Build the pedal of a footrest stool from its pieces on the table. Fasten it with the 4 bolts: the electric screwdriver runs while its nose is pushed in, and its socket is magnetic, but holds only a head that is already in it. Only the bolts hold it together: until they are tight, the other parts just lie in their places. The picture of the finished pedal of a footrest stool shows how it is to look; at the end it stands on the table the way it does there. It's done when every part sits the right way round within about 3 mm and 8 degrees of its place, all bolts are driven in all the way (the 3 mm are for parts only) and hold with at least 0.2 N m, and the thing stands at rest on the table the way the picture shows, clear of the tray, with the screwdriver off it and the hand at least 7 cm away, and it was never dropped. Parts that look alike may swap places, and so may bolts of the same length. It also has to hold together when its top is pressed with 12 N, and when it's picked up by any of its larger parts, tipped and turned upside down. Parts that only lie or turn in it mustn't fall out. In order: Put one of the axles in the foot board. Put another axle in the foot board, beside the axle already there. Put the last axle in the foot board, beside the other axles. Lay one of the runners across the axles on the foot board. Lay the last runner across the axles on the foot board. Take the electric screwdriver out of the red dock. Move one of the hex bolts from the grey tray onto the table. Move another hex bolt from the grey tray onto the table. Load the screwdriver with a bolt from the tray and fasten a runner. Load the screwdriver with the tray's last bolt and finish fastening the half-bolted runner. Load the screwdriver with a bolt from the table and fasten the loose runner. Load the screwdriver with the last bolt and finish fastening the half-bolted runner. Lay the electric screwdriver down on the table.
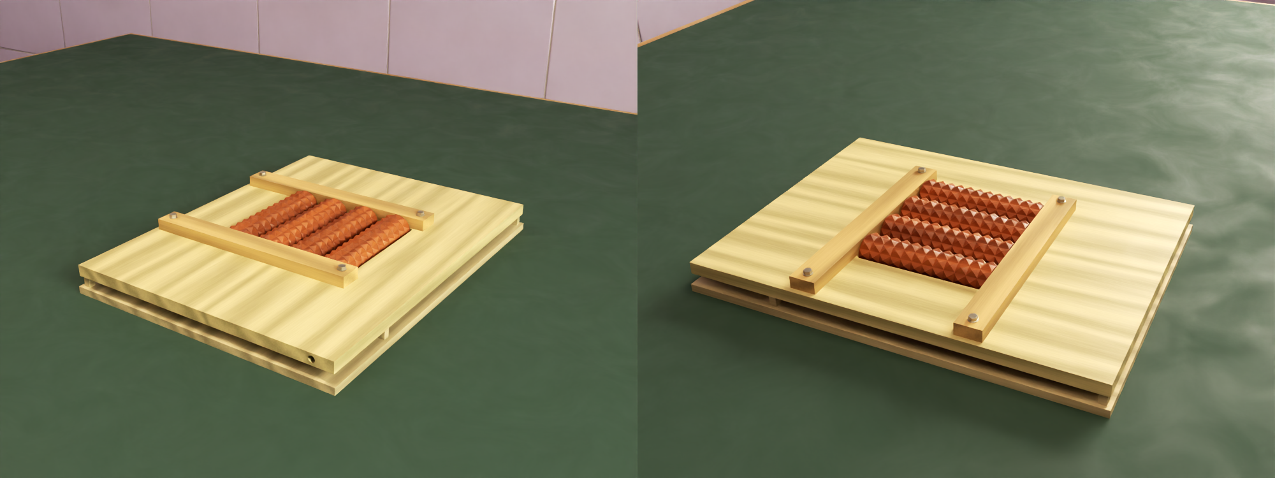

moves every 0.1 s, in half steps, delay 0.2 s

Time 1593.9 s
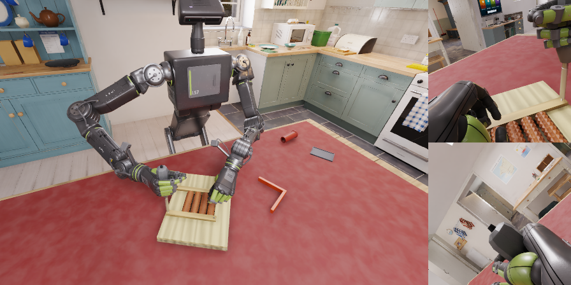C536 R478617364598494519519491402000t515551623i516560624m506543578r490538574l478536571e375597425 L500651368450586485508521597003t517466607i518440608m507457575r490460566l479461559e555630468

hold
hold
hold
hold
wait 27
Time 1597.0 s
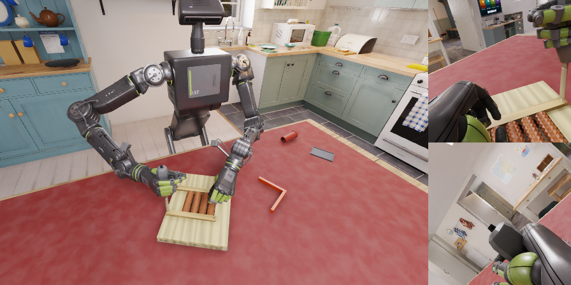C536 R478617364598494519519491402000t515551623i516560624m506543578r490538574l478536571e375597425 L500651368450586485508521597003t517466607i518440608m507457575r490460566l479461559e555630468

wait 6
R497492504
R498486502
R498486500
R495490497
